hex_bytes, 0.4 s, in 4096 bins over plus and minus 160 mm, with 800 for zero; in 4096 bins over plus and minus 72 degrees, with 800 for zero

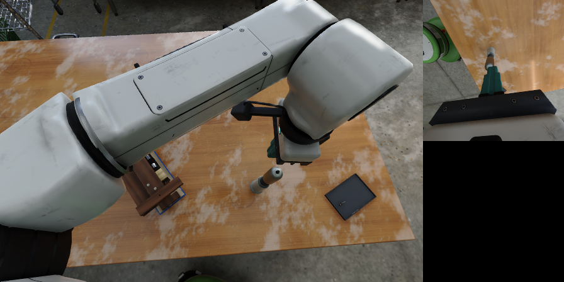R 130 378 128, 1 100 0, 4 0 100, 0. Base. Head 20 68. Camera 702, 0 93 37, 100 0 0

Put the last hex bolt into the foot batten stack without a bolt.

6B07B175A801802971FFF800800800800800
